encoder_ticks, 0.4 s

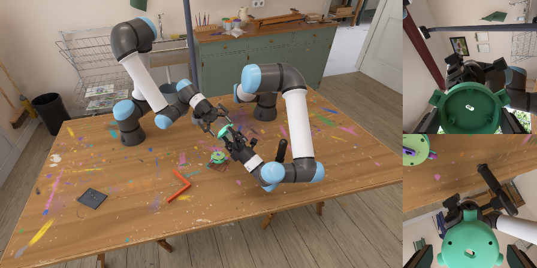R joints 46 13 135 211 105 -142, 392 34 228, 77 46 -44, -24 85 46, 85. L joints 13 52 74 4 52 69, 427 48 213, -78 -45 44, -38 -21 -90, 70. Camera 1172 -193 853, -77 13 -63, 21 98 -6
2574,2201,3583,4454,3237,431,85,2192,2645,2888,2088,2643,2828,70

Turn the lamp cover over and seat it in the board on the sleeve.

2572,2212,3577,4461,3234,429,62,2192,2645,2889,2088,2643,2828,60
